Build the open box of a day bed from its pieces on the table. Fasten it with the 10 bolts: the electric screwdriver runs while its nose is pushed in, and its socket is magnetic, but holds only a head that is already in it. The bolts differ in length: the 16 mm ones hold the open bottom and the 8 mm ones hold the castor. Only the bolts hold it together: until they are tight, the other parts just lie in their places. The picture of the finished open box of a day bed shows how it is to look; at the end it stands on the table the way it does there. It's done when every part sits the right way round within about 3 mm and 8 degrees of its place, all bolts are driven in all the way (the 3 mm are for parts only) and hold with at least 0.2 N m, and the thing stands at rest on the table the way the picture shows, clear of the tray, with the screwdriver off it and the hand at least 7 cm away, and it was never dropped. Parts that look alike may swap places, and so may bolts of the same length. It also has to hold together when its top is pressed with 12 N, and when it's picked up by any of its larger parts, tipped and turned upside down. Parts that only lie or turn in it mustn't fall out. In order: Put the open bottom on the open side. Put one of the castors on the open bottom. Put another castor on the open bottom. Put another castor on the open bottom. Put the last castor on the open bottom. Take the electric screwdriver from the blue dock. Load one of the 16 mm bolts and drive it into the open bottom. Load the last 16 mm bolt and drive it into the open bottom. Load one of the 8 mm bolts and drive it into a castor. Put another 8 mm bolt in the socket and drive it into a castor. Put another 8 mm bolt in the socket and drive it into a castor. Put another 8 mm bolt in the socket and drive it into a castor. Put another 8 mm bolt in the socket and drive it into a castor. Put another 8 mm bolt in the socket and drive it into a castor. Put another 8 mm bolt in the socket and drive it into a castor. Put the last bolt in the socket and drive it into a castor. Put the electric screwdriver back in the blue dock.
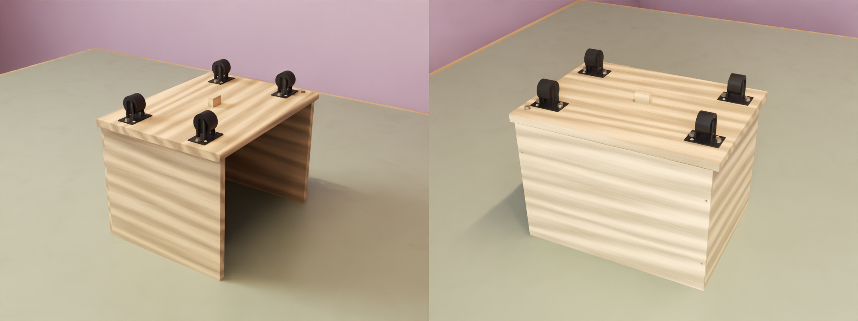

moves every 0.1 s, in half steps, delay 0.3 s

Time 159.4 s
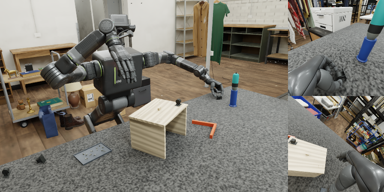C521 R476567481502600504557503418096t515488623i521606624m504606625r487607622l472604602e401563483 L620654616504582443400501494013t516472623i516433624m507456572r490460564l479461558e544590697

Lt500494499i500505499m500501500r500500501
Lt501487497i501513497m500500497r500500497l500500498
Lt502485496i502515496r500500497
Lt501489497m500500497r500500497l501500497
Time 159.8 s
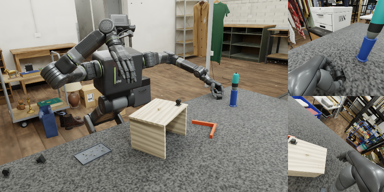C521 R476567482502600504557503418096t515488623i521606624m504606625r487607622l472604602e401563483 L620655616504582443400501494019t515476625i515429625m506456574r490460565l479461559e545590697

Lm500500497r500500497
Lm500500497l501499498
Li501507498m500500497r500500497l500500498
Lt501492498i501508498m500500497r500499497l500500498
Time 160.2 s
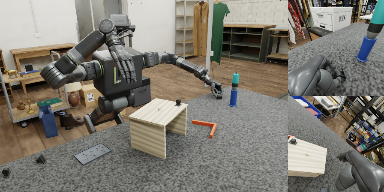C521 R476567481502600504557503418096t515488623i521606624m504606625r487607622l472604602e401563483 L620654616504582443400501494003t516466622i516439623m506456571r490460563l479461557e545590697

Lm500500497l500500498
Lm500500497r500499497l500499498
Lt501491498i501509498r500499498
Lm500499498l500499499
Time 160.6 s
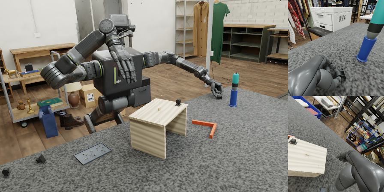C521 R476567481502600504557503418096t515488623i521606624m504606625r487607622l472604602e401563483 L620654616504582443400501494003t515466623i517439624m506456566r490459559l479460554e545590697

Lr500499499l500499499
Lt501490497i501511496r500499499
Ll500499499
hold
Lt501489497
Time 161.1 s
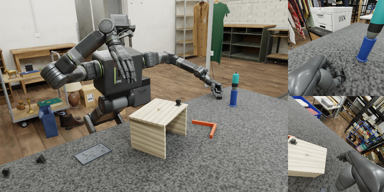C521 R476567481502600504557503418096t515488623i521606624m504606625r487607622l472604602e401563483 L620654616504582443400501494003t515466623i516439624m506455563r490458557l479459552e545590697

hold
hold
L498494500
L498488498
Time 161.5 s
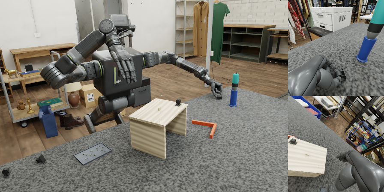C521 R476567481502600504557503418096t515488623i521606624m504606625r487607622l472604602e401563483 L620654616504582443400501494003t515466623i516440624m506455563r490457556l478458551e545590697

L500480498506502499500
L499476496516506496500
L501474494531512493500
L498482490549518489500
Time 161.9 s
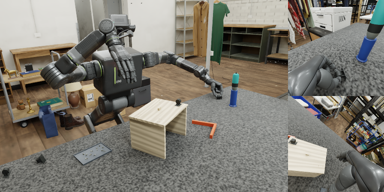C521 R476567481502600504557503418096t515488623i521606624m504606625r487607622l472604602e401563483 L620654616505582443400501494003t515465623i516440624m506455563r490457556l478458551e545590697

L497488488560524486500
L497494486564526485500
L497494488567526487500i502510497e551484462
L497496486566524485500
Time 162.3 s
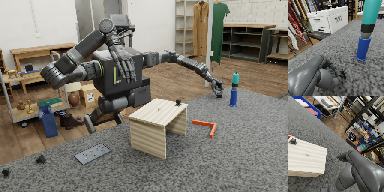C521 R476567482502600504557503418096t515488623i521606624m504606625r487607622l472604602e401563483 L620650617505591459400506501003t515465623i516440624m506455563r490457556l478458551e548587695

L497496488568524485500
L495496487566526485500
L496500491566526485500
L494504493560522486500
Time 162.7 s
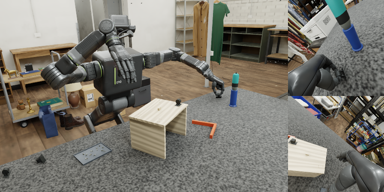C521 R476567481502600504557503418096t515488623i521606624m504606625r487607622l472604602e401563483 L621650621510600500403509522003t515465623i516440624m506455563r490457556l478458551e557583688

L497506497551518489500
L498506502533512492500
L501508506516506496500
L500510508506502499500
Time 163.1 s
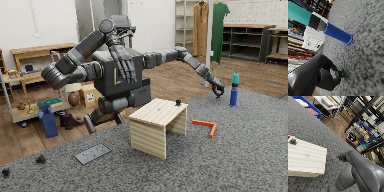C521 R476567481502600504557503418096t515488623i521606624m504606625r487607622l472604602e401563483 L623647623522590538409505541003t515465623i517440624m506455563r490457556l478458551e567581679

L498510502
L497508497i501510497
L496508493
L494508493t503489497
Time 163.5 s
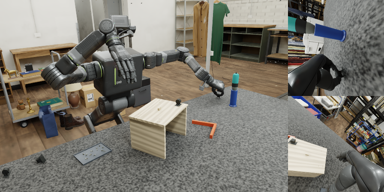C521 R476567481502600504557503418096t515488623i521606624m504606625r487607622l472604602e401563483 L624648625528582550411501546003t515465623i517440624m506455563r490457556l478458551e569581676

L494508493t502493498i501506498
Lt500499500i500501500
Lt500501500i500499500l501500500
Lt500501500i500499500
